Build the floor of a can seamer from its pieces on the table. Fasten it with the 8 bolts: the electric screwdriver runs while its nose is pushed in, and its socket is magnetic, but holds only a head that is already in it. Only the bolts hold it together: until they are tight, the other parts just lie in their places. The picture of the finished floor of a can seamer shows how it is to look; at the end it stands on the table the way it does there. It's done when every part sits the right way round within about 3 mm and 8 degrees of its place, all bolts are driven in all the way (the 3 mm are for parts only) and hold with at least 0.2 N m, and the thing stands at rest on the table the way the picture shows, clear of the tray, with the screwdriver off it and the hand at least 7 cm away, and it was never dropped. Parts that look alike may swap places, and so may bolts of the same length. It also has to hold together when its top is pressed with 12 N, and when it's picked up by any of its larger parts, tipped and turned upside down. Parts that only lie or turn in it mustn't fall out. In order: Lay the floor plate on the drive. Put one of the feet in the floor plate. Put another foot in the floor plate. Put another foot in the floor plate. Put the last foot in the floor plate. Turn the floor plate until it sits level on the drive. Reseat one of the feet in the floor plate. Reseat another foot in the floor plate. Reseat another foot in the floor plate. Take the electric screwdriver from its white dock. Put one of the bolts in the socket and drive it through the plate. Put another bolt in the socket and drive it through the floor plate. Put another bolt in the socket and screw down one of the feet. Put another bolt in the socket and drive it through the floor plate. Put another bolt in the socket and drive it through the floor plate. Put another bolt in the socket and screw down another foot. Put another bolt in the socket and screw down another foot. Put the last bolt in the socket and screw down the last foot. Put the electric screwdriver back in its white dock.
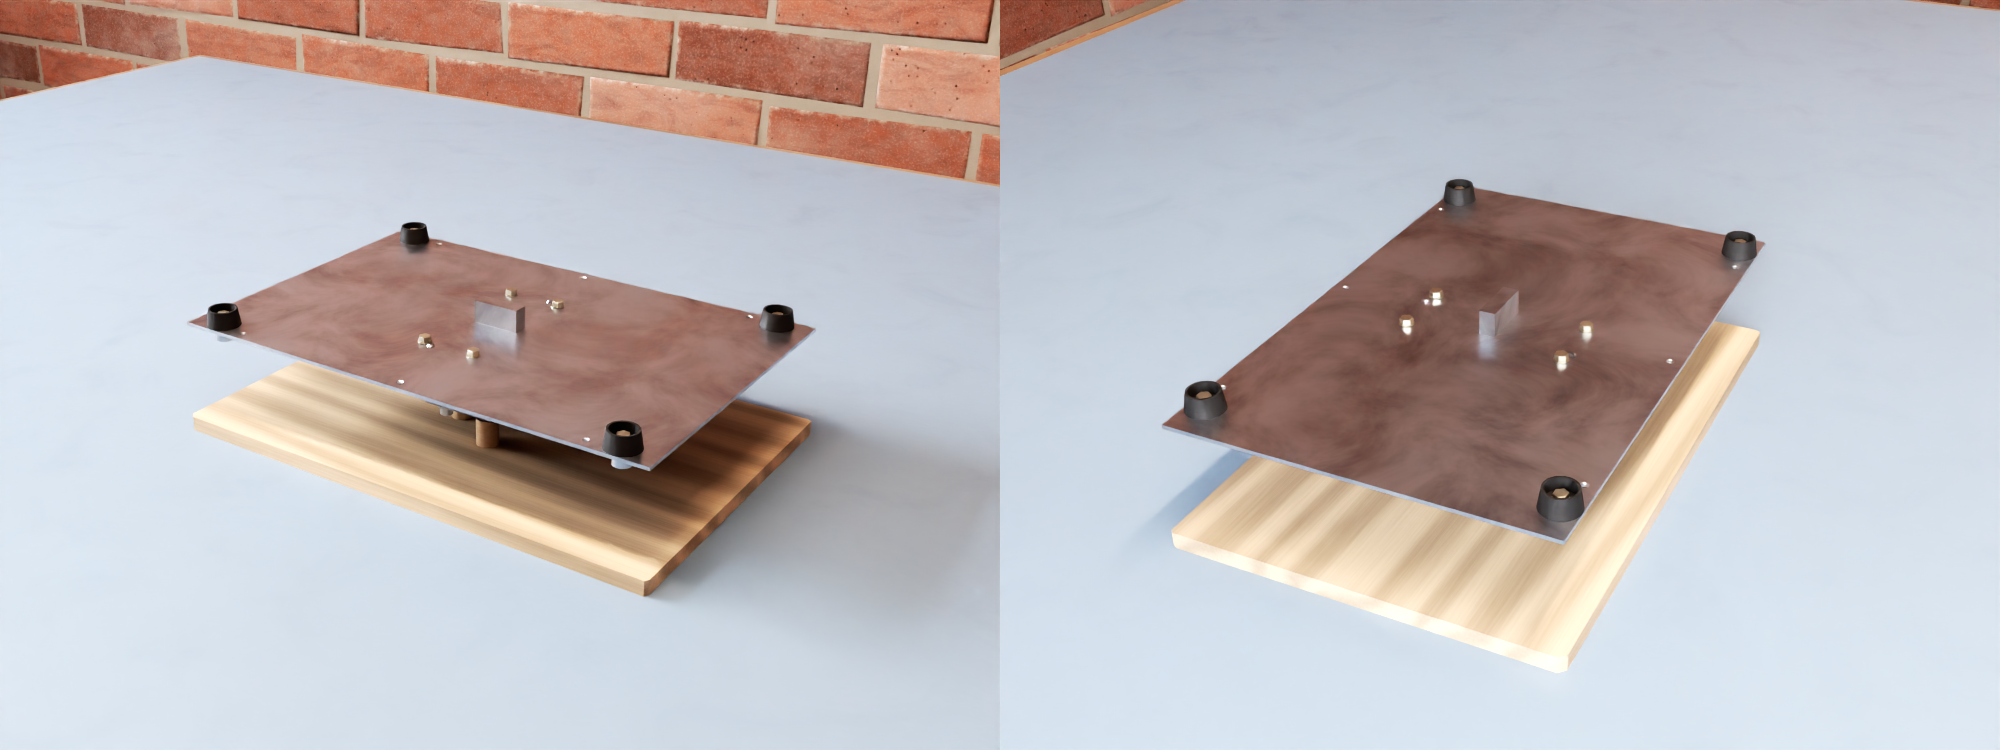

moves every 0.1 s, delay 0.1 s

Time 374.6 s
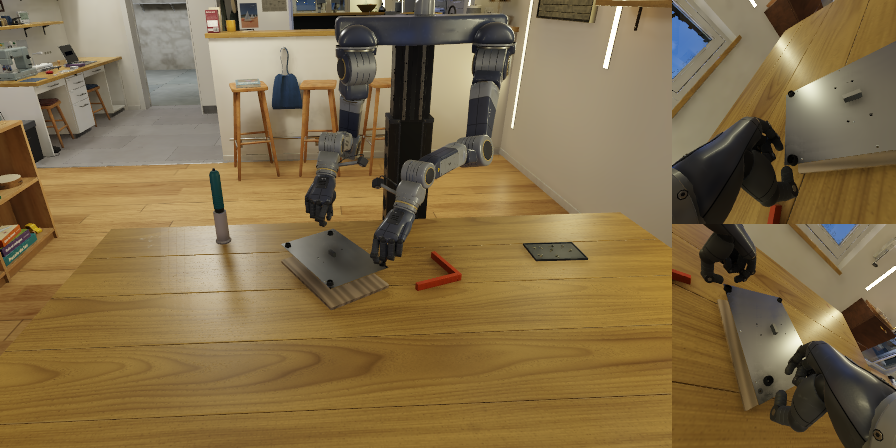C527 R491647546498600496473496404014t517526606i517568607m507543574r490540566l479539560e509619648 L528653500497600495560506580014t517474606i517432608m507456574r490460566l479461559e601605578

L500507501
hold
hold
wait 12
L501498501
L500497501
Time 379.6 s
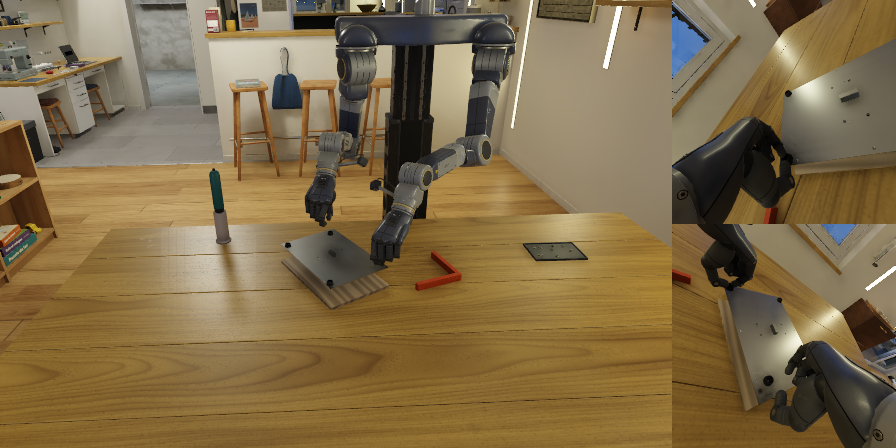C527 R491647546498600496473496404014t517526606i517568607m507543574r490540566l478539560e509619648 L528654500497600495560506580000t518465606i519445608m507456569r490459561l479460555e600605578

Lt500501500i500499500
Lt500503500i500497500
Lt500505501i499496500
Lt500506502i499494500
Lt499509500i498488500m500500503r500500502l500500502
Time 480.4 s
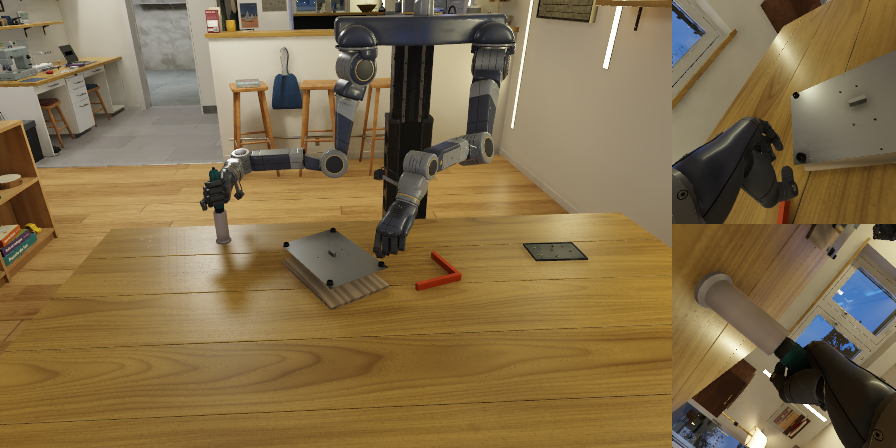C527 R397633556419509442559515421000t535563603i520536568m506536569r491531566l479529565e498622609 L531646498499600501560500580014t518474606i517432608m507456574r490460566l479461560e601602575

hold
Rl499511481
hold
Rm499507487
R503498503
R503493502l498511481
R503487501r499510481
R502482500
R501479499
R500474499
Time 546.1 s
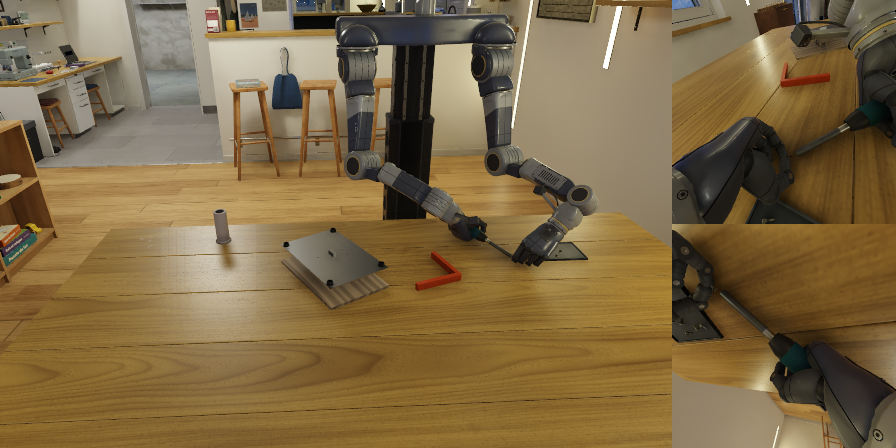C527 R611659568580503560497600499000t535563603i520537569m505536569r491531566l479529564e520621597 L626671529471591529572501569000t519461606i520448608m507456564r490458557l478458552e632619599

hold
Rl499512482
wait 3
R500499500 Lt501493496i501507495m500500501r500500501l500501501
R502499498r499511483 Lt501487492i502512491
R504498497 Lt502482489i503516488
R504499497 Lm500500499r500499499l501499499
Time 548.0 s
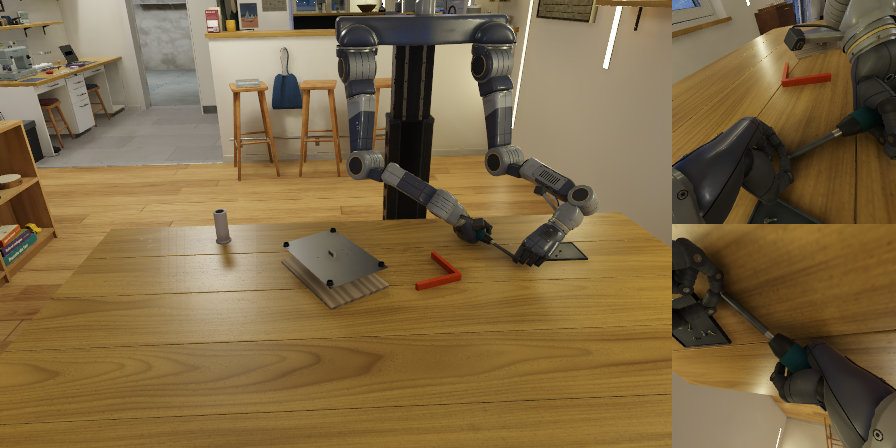C527 R615660565581504559497600499000t535563603i520537568m505536569r491531566l479529564e522620594 L626671528471592528572501569000t518460606i519448608m507455563r490457556l478458551e632619599

R500500501
R498499502
R496498503 Lt504483489
R497498503l499512482
R497499503
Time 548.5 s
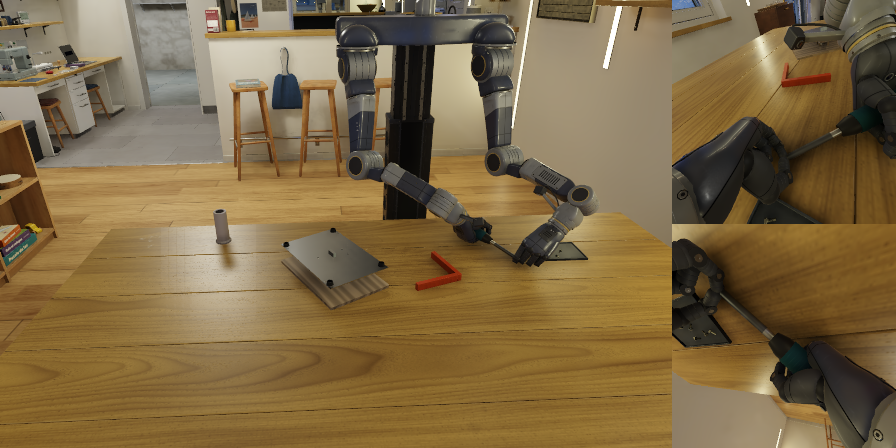C527 R614659566580504559497600499000t535563603i520537569m505536569r491531566l479529564e521620594 L626671529471591529572501569000t518460606i519448608m507455563r490457556l478458551e632619599

Rm500507487
hold
R499499502 L499502502
hold
Rr499511482
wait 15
Lt504483489
Rl498511483
hold
hold
Rr498511482
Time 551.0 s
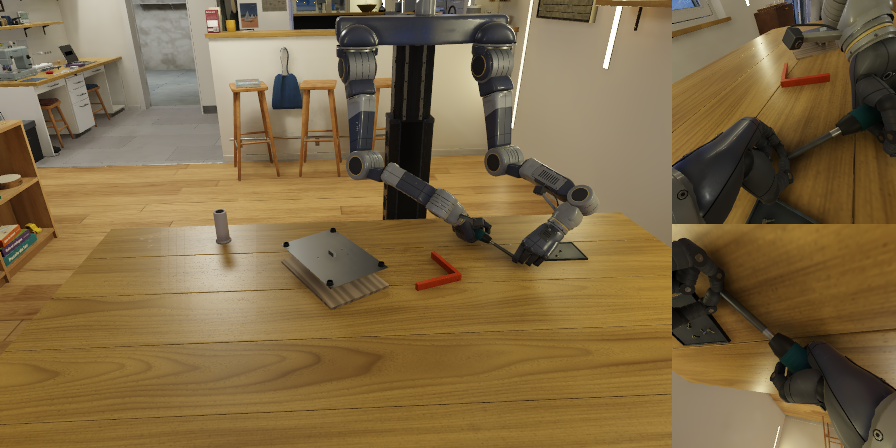C527 R614659566580503560497600499000t535563603i520537569m505536569r491531566l479529565e521620594 L626671529471591529573501569000t518460606i519448608m507455563r490457556l478458551e632619599

hold
hold
Rl498511482
hold
hold
hold
hold
hold
Ri500509490
Rm499507487l499511482
hold
hold
hold
Rr499511482
hold
Rm500507487
hold
Lt505483489
hold
hold
hold
Lt504483489
hold
Ri501509490
hold
Rl498511482
hold
hold
hold
hold
Rl499511482
hold
Rm500507487
hold
hold
hold
hold
hold
Rr499511483
hold
hold
hold
Ri501509491
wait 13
Rl498511481
hold
hold
hold
hold
Rr499511482
hold
hold
hold
hold
hold
Rl499511482
Ri500509490
hold
hold
hold
Rr498511482
hold
hold
hold
hold
hold
hold
hold
Lt503483490
Ri501509491
hold
hold
Lt502489494i502512492
Rm499507487r499511483 Lt501497499i501503499
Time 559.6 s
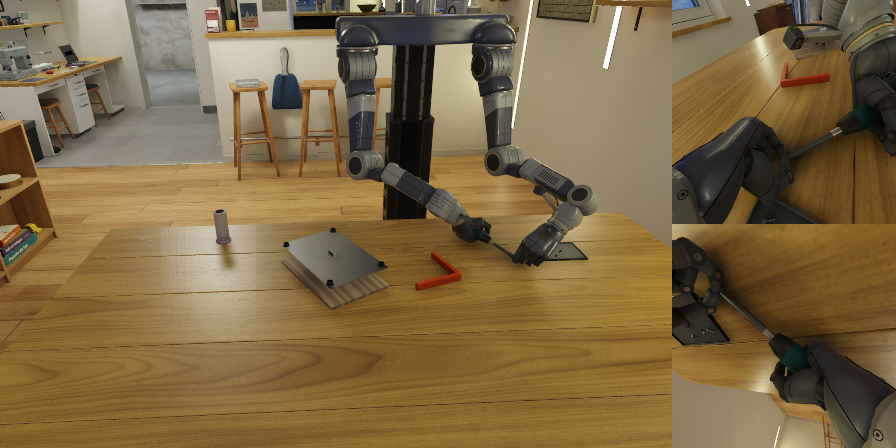C527 R613659566580503560497600499000t535563603i520537569m506536569r491531566l479529564e521620594 L626671529471591528573501569000t519460606i519448608m507455563r490457556l478458551e632619599

Lt500501500i500499500
Rl498511482 Lt500503500i499497500
Lt500504500i499496500
Lt500506501i499493501m500500501r500500501l500500501
Lt499507501i499492501m500501505r500501502l501502503
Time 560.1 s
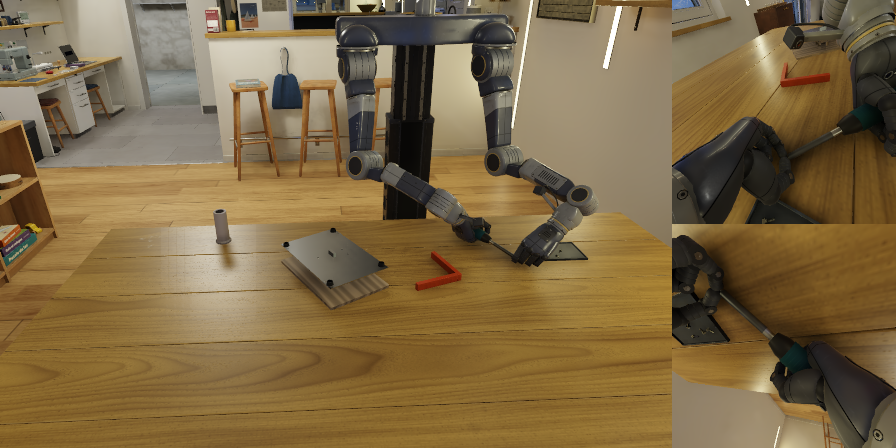C527 R613659566580503560497600499000t535563603i520537569m505536569r491531566l479529564e521620595 L626671529471591529573501569000t519462605i519446607m507455563r490457556l478458551e632619599

Lt498507501i498492501m500502507r500502506l501502505
L499499502m500501507
L499493502t498503501i499498501m500501507r500501507l501501506
R499499502l499511482 L502487503t500496499i501505498m500500504r500501504l500501503
R496495505m500507487 L512485506t501489496i502511495m500500499r499500500l501500500
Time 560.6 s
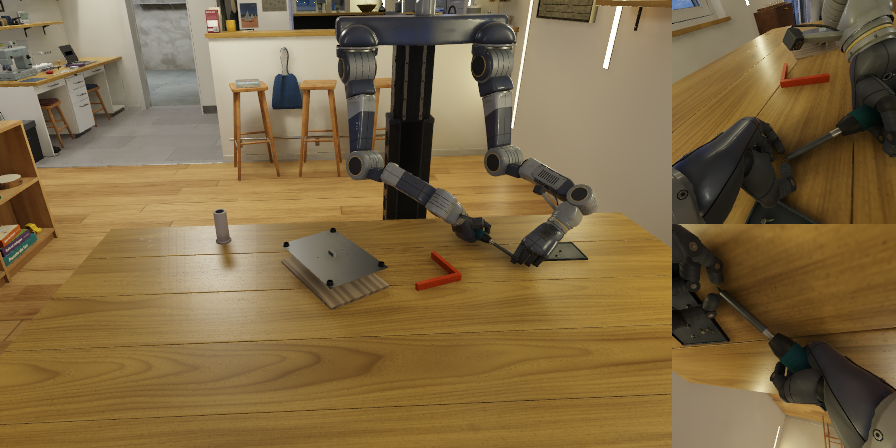C527 R613659566580503560497600499000t535563603i520537569m505536569r491531566l479529564e521620595 L626669529471591529573501569006t517469606i518438608m507457573r490459564l479461558e632620600

R493490508500500500500 L523487510t502484492i503515492m500500497r500500497l500500497
R494480507500501500500e498504511 L532492513500499500500t501488494i502511495m500500497l501500497
R493473503502505501500 L538497516t499506504i498493505m499500500r501500500l501500500
R487470496508514502500 L541499516m499500502r500500502l500500503
R481470491513521503500i501508490 L538499515m500501503
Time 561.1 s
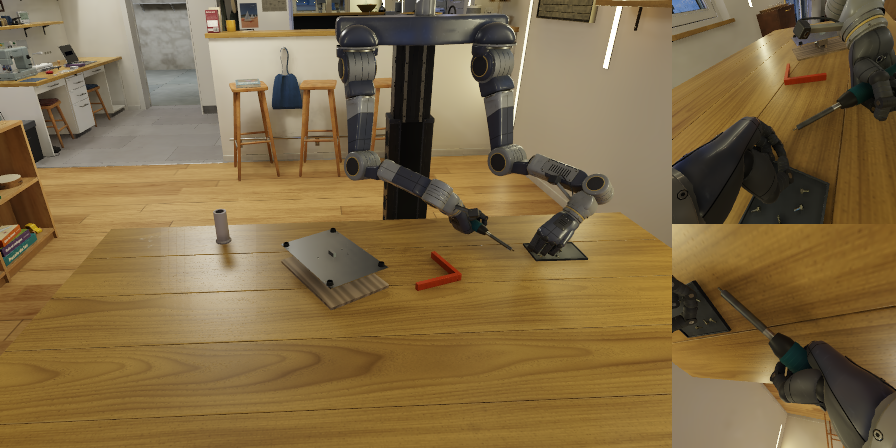C527 R610650568584502555496600503000t535563603i520537569m505536569r491531566l479529564e518622602 L642665535471591528572501570000t518461604i519446606m506457570r491460563l480461557e638619600

R478472488515525503500 L528499512500500499500m500500502r500500502
R477475487516526502500 L518499508i500499500m500500502r500500502l500500501
R475477485517526500500 L508499505
R474479483517526498500 L502499502
R473480481518525497500
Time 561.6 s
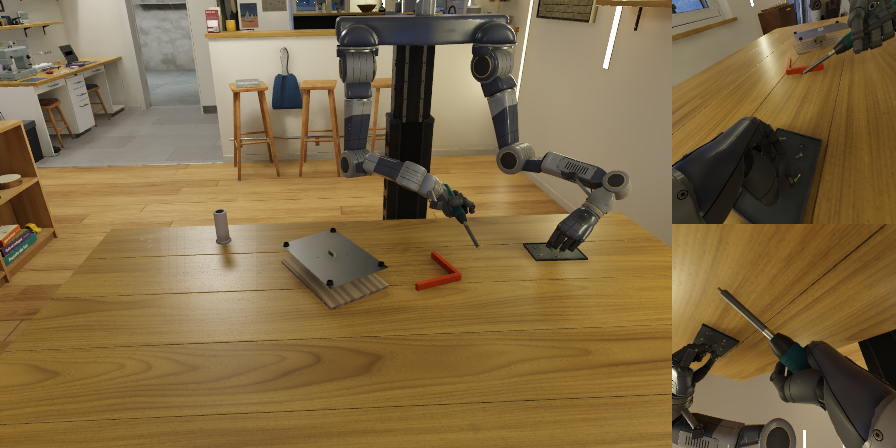C527 R598636558599495509502594534000t535563603i520537569m505536569r491531566l479529564e515625617 L654665540471592528572501570002t517466607i518441608m506457574r490460566l479461559e641617599

R471481479518525496500r499511482
R469482478518525495500
R468483477518524494500
R466485476517523494500
R464487475516522493500
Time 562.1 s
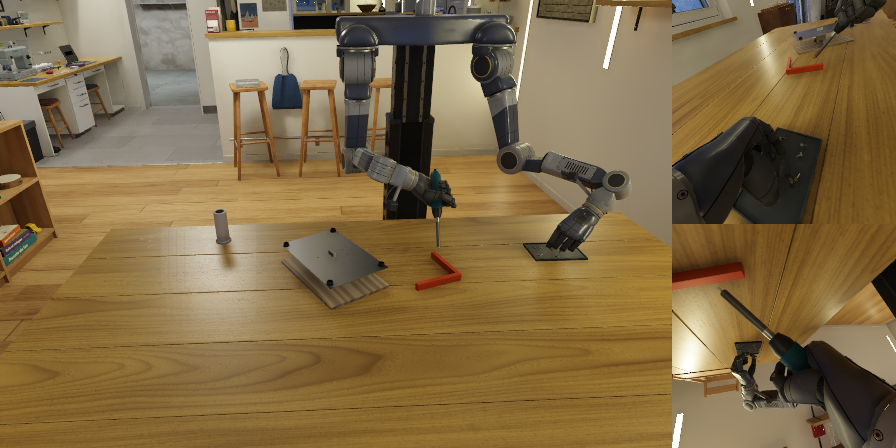C527 R582626544592492461531576557000t535563603i520537569m505536569r491531566l479529564e516625624 L654665540472592528572501570002t517466607i518440608m506457574r490460566l479461560e641617599

R464488475516521493500
R464488475515520493500
R463489475514519493500
R463489476512518493500
R462489477511517494500
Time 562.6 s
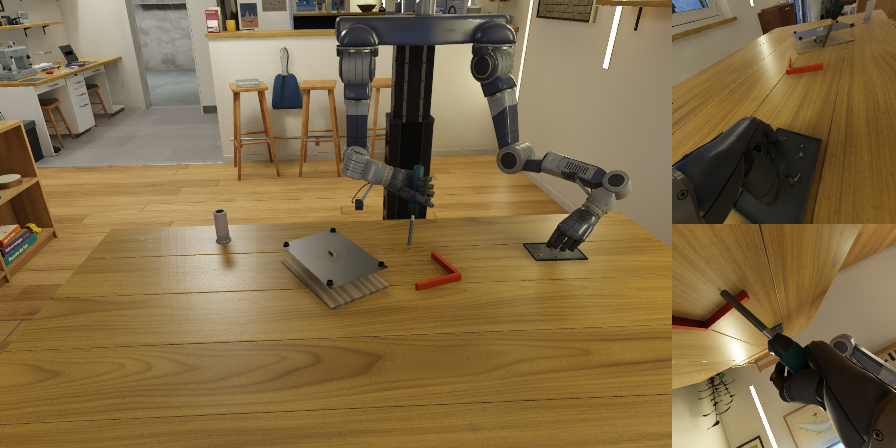C527 R561621529569497428563552557000t535563603i520537569m505536569r491531566l479529564e517625623 L654665539472592528572501570002t517466607i518440608m506457574r490460566l479461560e641617599

R461489477510517494500m500507488
R460489477509516494500i500509490
R460490477509516495500
R460489477508516496500
R460489478506515496500
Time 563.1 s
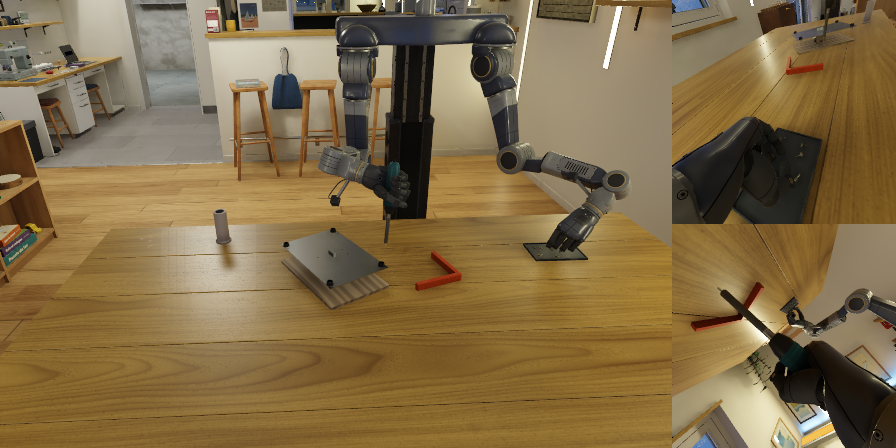C527 R539616515544505410583535543000t535563603i520537569m506536569r491531566l479529564e515625617 L654665539472592528572501570002t517466607i518440608m506457574r490460566l479461560e641617599

R459490479505514496500
R459490480504514496500
R460489480503514497500
R462492482503513498500
R469499486502510498500
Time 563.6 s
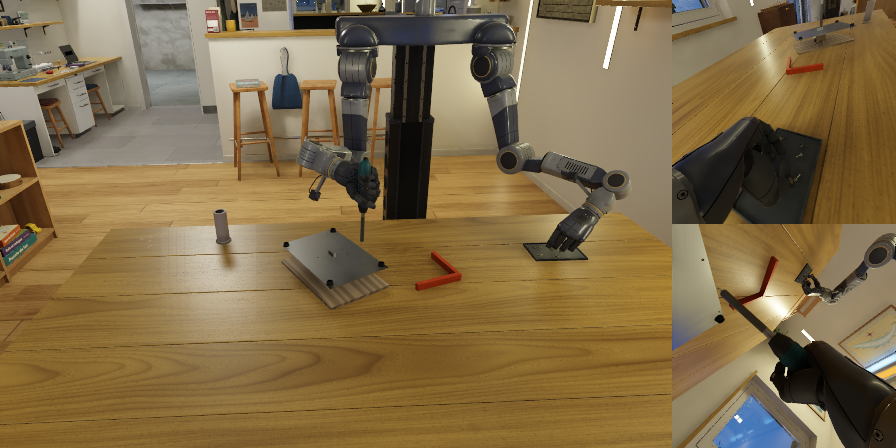C527 R516611503520510402594526522000t535563603i520537569m506536569r491531566l479529564e512624608 L654665539472592528572501570002t517466607i518440608m506457574r490460566l479461560e641617599

R478504490501508499500
R489506495
R497505500
R500503502
R500500502501500500500r498511483
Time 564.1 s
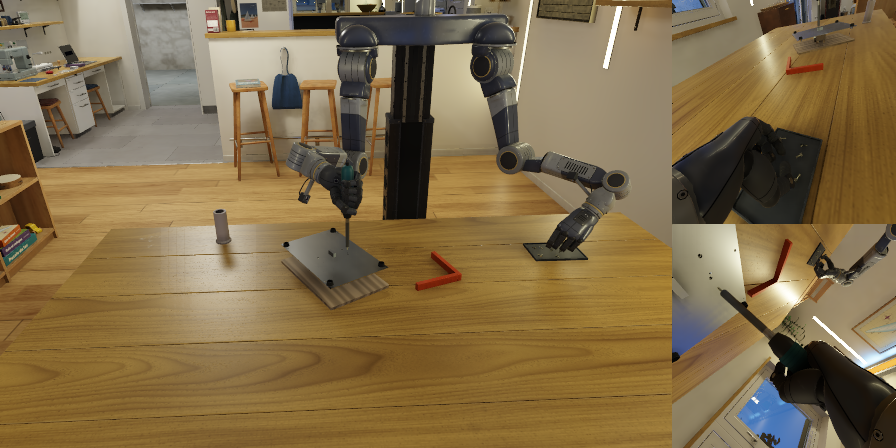C527 R507613499511511401596524513000t535563603i520537569m506536569r491531566l479529564e511623607 L654665539472592528572501570002t517466607i518440608m506457574r490460566l479461560e641617599

R500499501
hold
R500499501501500500500
hold
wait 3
Ri501509490m500507487
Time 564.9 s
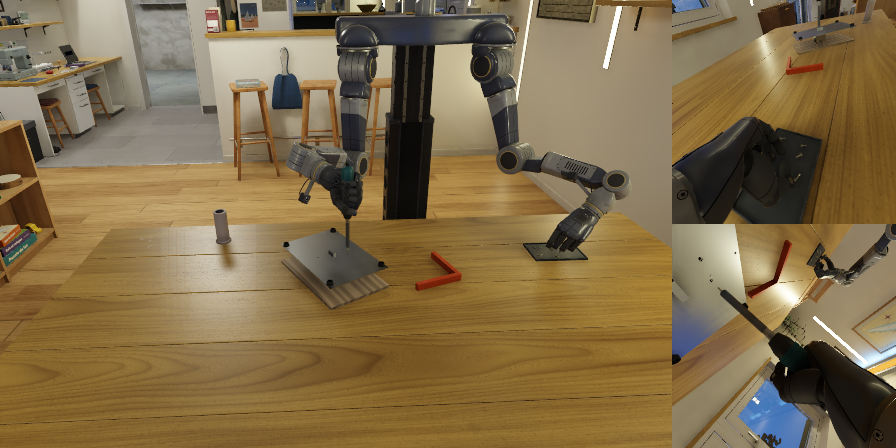C527 R507613499511511401596524513000t535563603i520537569m506536569r491531566l479529564e511623607 L654665539472592528572501570002t517466607i518440608m506457574r490460566l479461560e641617599

hold
Rl499512482
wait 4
Rr499511482
hold
Rl498511482
hold
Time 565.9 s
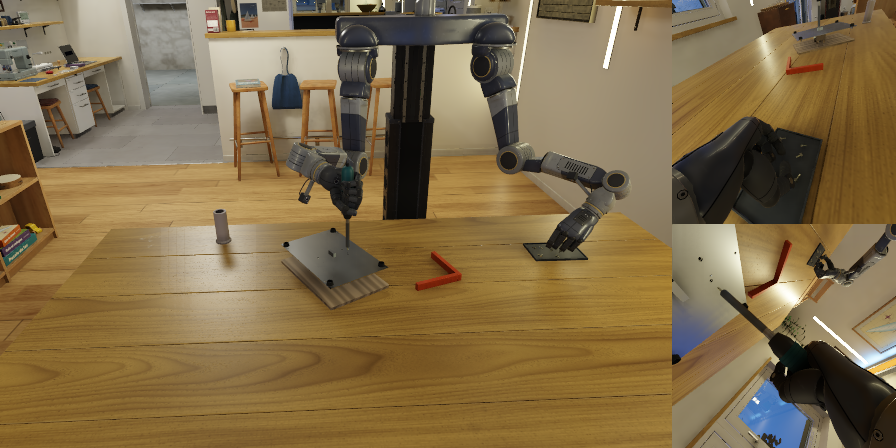C527 R507613499511511401596524513000t535563603i520537569m506536569r491531566l479529564e511623607 L654665539472592528572501570002t517466607i518440608m506457574r490460566l479461560e641617599

hold
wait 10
Rr499511483
hold
Rl499512482
Rm499507488
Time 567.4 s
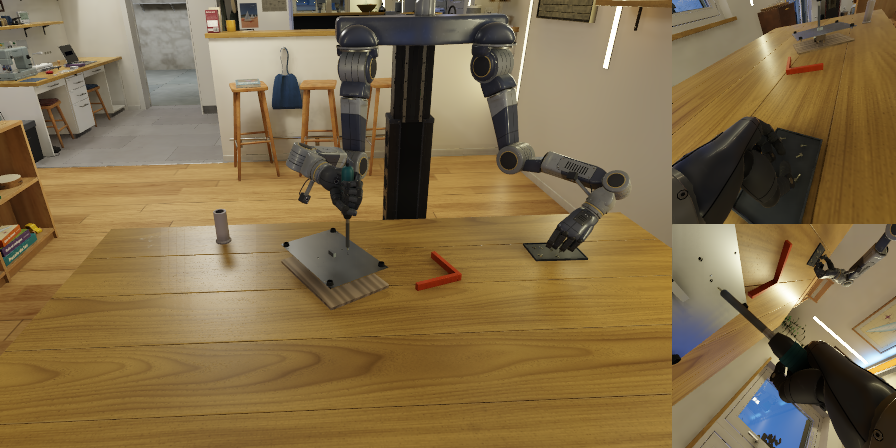C527 R507613499511511401596524513000t535563603i520537569m506536569r491531566l479529564e511623607 L654665539472592528572501570002t517466607i518440608m506457574r490460566l479461560e641617599

hold
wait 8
Rl498511483
Rm500507487
hold
Rr498511482
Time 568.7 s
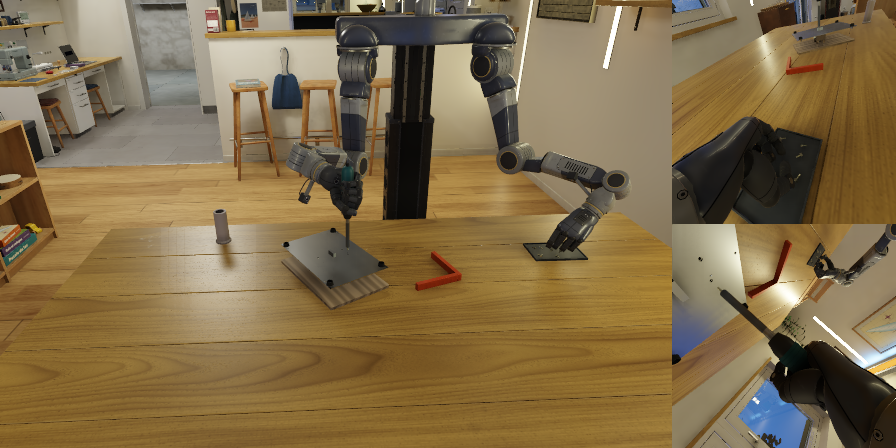C527 R507613499511511401596524513000t535563603i520537569m505536569r491531566l479529565e511623607 L654665539472592528572501570002t517466607i518440608m506457574r490460566l479461560e641617599

hold
hold
hold
hold
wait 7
Rl499511482
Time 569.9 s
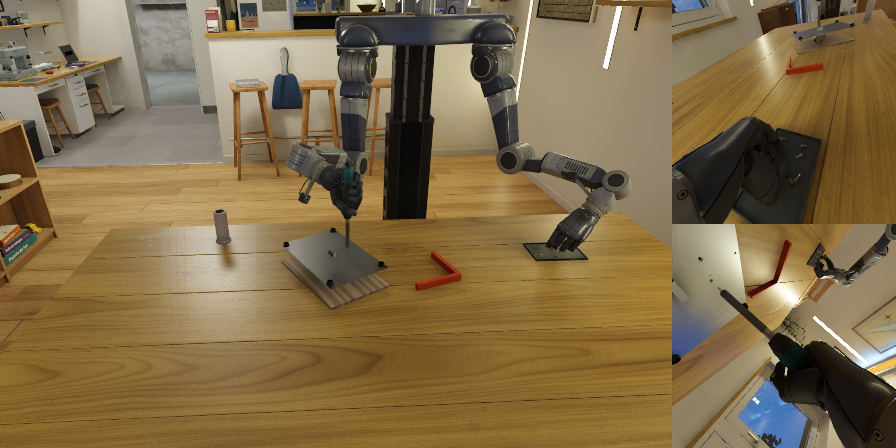C527 R507613499511511401596524513000t535563603i520537569m505536569r491531566l479529565e511623607 L654665539472592528572501570002t517466607i518440608m506457574r490460566l479461560e641617599

hold
hold
Rr499511483
hold
hold
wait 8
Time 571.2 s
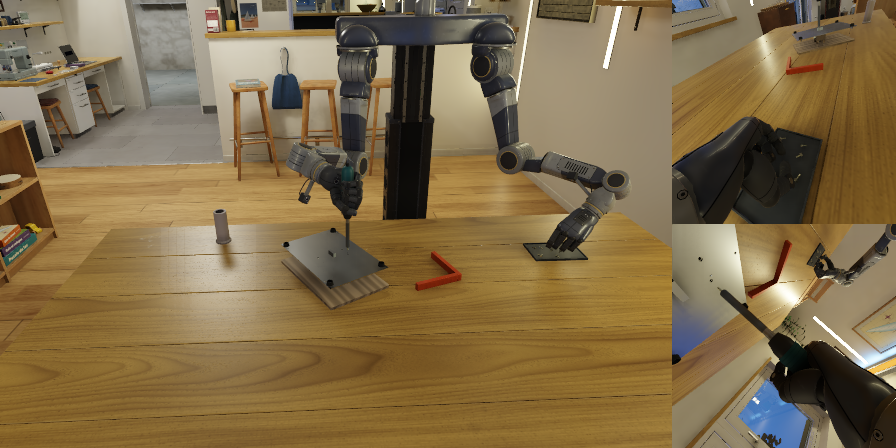C527 R507613499511511401596524513000t535563603i520537569m505536569r491531566l479529565e511623607 L654665539472592528572501570002t517466607i518440608m506457574r490460566l479461560e641617599

hold
hold
Ri501509491
hold
Rl498511482
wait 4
Rm500507487
hold
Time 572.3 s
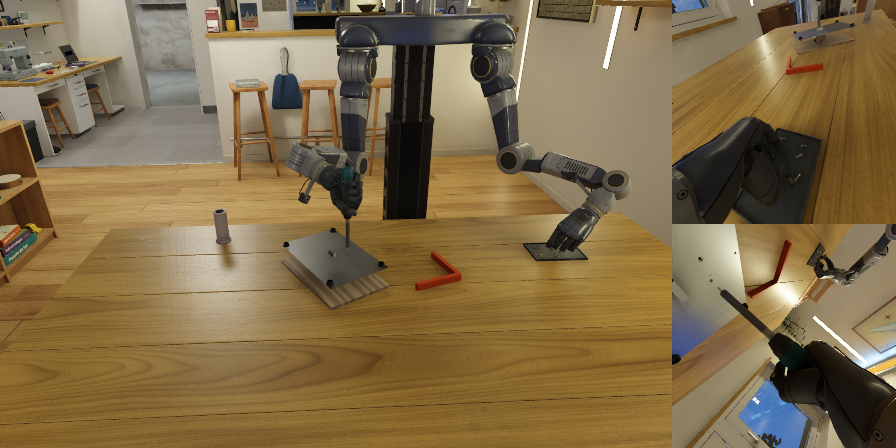C527 R507613499511511401596524513000t535563603i520537569m505536569r491531566l479529565e511623607 L654665539472592528572501570002t517466607i518440608m506457574r490460566l479461560e641617599

hold
Ri500508490
hold
Rl499512482
hold
hold
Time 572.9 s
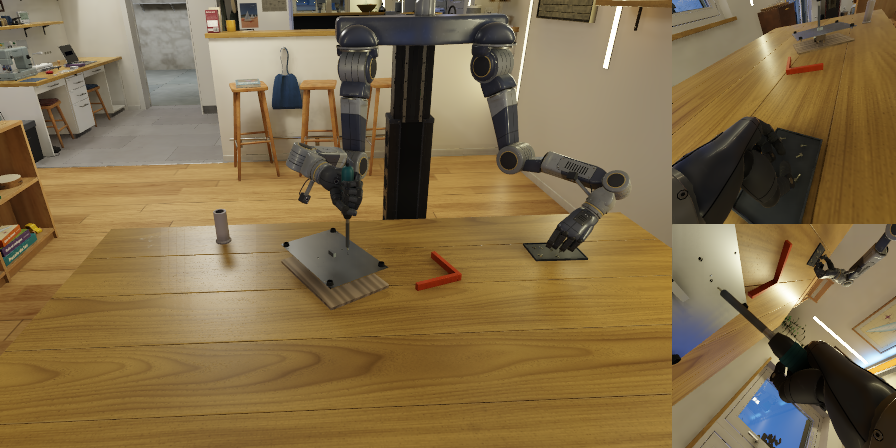C527 R507613499511511401596524513000t535563603i520537569m506536569r491531566l479529565e511623607 L654665539472592528572501570002t517466607i518440608m506457574r490460566l479461560e641617599

hold
hold
hold
Rl498511482
hold
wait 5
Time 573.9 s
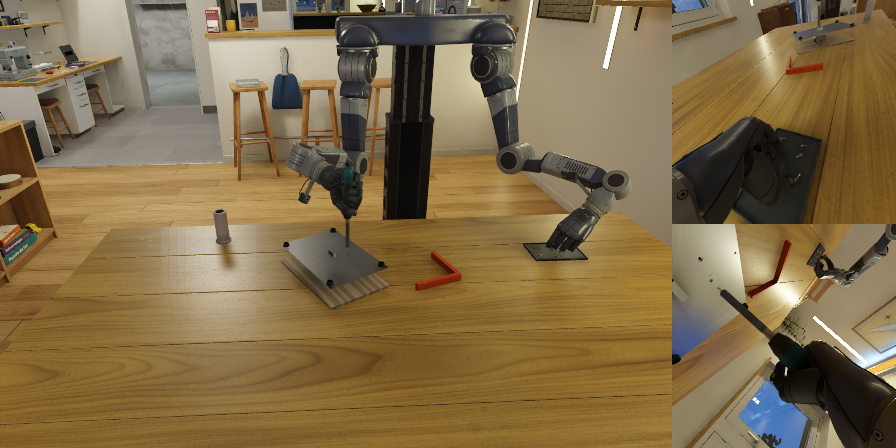C527 R507613499511511401596524513000t535563603i520537569m506536569r491531566l479529565e511623607 L654665539472592528572501570002t517466607i518440608m506457574r490460566l479461560e641617599

hold
hold
Ri501508490
hold
hold
Rr498511482
hold
hold
Rl499512482
Rm500507488
hold
Rr499511482
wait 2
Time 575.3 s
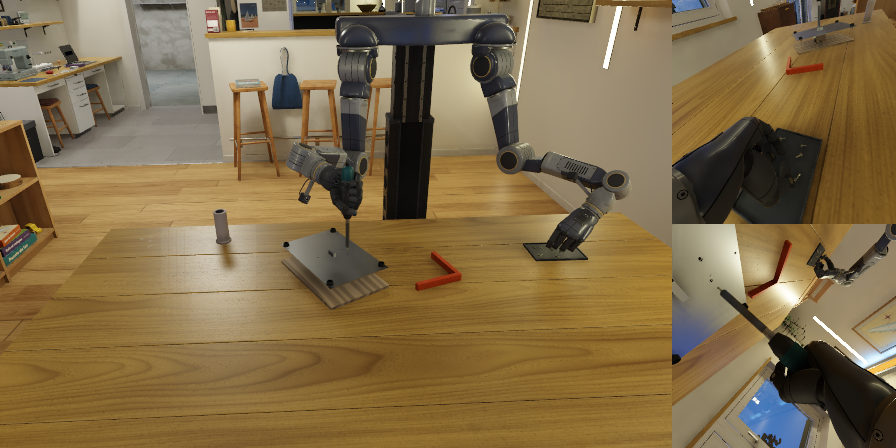C527 R507613499511511401596524513000t535563603i520537569m506536569r491531566l479529565e511623607 L654665539472592528572501570002t517466607i518440608m506457574r490460566l479461560e641617599

hold
Rl498511482
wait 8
Ri500509491
hold
hold
hold
hold
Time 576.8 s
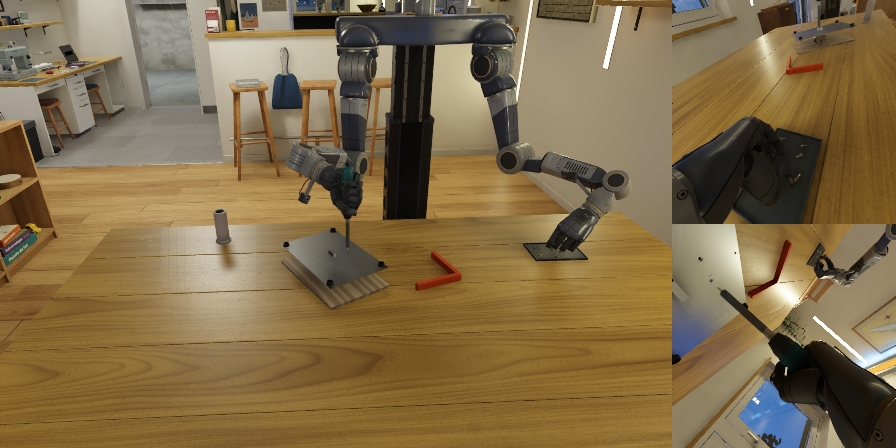C527 R507613499511511401596524513000t535563603i520537569m506536569r491531566l479529565e511623607 L654665539472592528572501570002t517466607i518440608m506457574r490460566l479461560e641617599

Ri501508490l499512482
hold
hold
Rm499507488
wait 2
Ri501508489r498511483
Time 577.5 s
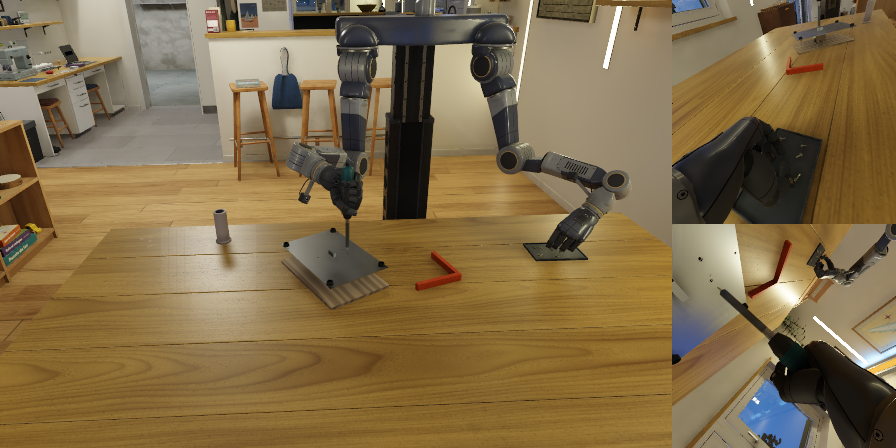C527 R507613499511511401596524513000t535563603i520537569m505536569r491531566l479529564e511623607 L654665539472592528572501570002t517466607i518440608m506457574r490460566l479461560e641617599

hold
hold
Rr499511483l498511482
hold
hold
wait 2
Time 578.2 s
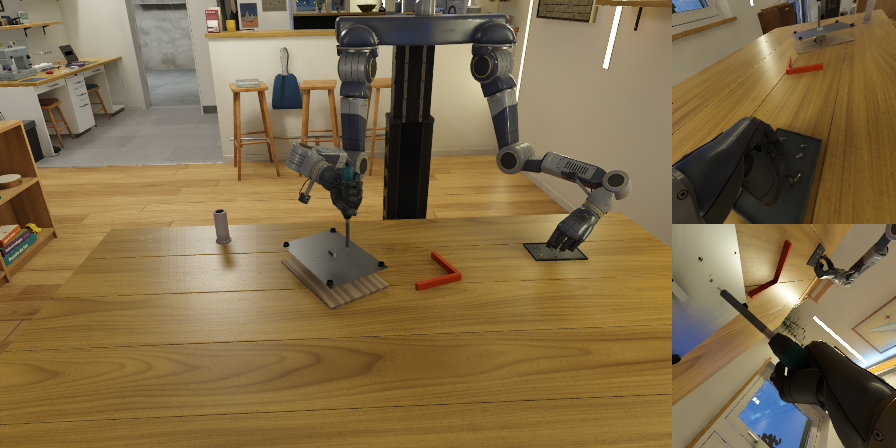C527 R507613499511511401596524513000t535563603i520537569m505536569r491531566l479529564e511623607 L654665539472592528572501570002t517466607i518440608m506457574r490460566l479461560e641617599

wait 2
Rm500507487
R500500501
R501503501
R501505502
R500505502
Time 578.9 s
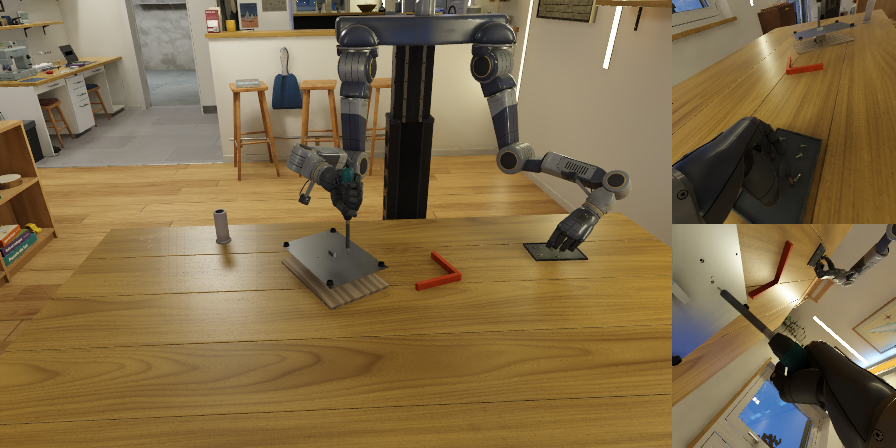C527 R508615499511511401596524513000t535563603i520537569m505536569r491531566l479529564e512623607 L654665539472592528572501570002t517466607i518440608m506457574r490460566l479461560e641617599

R500505501
R500505501l499512482
R500503501
R500501501
hold
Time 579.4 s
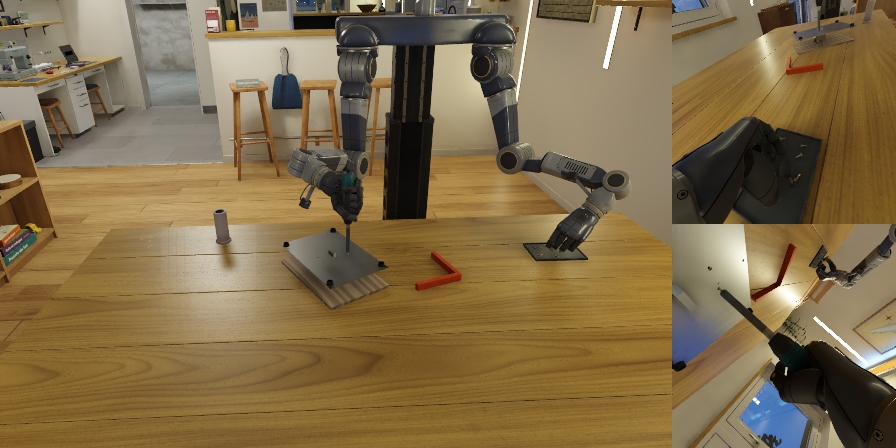C527 R508617499511511401596524513000t535563603i520537569m505536569r491531566l479529565e512624608 L654665539472592528572501570002t517466607i518440608m506457574r490460566l479461560e641617599

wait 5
Rl498511482
hold
hold
hold
R500500501
R500501501
R500501501
hold
hold
Rm500507488
hold
hold
